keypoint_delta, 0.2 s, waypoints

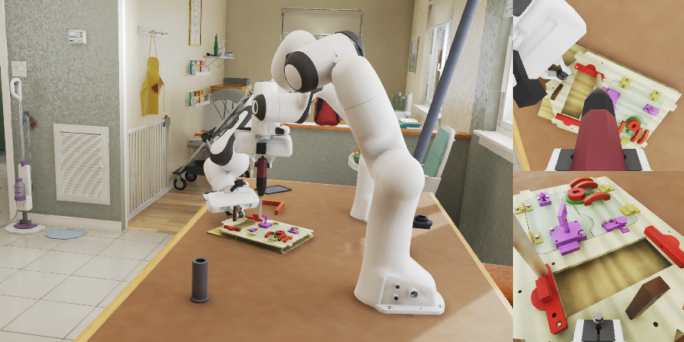R -38 551 1763, 44 50 -75, -86 0 -51, 2. L 36 357 1740, 0 100 2, 99 0 -16, 34. Camera 590, 1 22 98, 100 -4 0

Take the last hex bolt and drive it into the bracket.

R500501500496499499504499503 L499503500468500504536500493
